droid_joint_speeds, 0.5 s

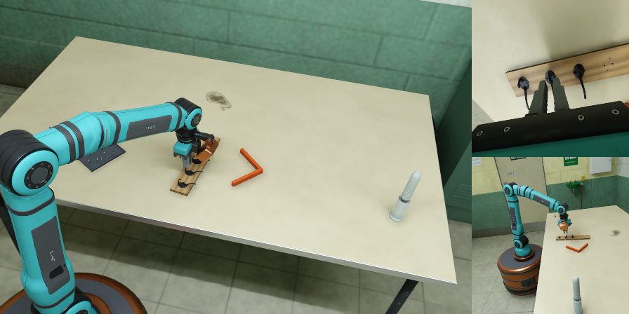R joints 1 0 114 0 65 72, 635 -13 65, 2 1 -100, 96 28 2, 12. Base. Camera -185 -755 1199, 59 39 -71, 59 -80 5

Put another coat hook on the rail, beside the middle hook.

[-0.12, -0.05, 0.03, 0.00, 0.02, -0.12, 0.90, 0.000, 0.000, 0.000]
